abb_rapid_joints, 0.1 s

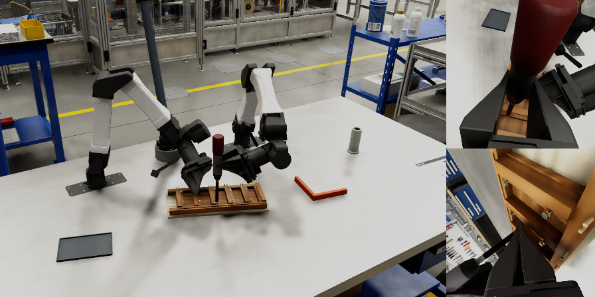R joints 65 9 133 3 136 -35, 326 -61 44, 82 6 -57, -57 12 -81, 0. L joints 21 29 91 50 22 101, 386 -10 172, -27 -89 -36, -96 29 0, 29. Camera 1417 -640 873, -75 47 -48, 52 85 2
T_ROB_R: MoveAbsJ [64.9,9.3,133.2,2.7,135.9,-35.2], vmax, fine, tool0;
T_ROB_R: g_MoveTo 0.0;
T_ROB_L: MoveAbsJ [20.8,28.9,91.1,49.8,21.5,100.8], vmax, fine, tool0;
T_ROB_L: g_MoveTo 29.1;

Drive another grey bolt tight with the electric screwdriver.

T_ROB_L: MoveAbsJ [20.8,26.9,90.8,49.9,17.4,101.3], vmax, fine, tool0;
T_ROB_L: g_MoveTo 19.1;
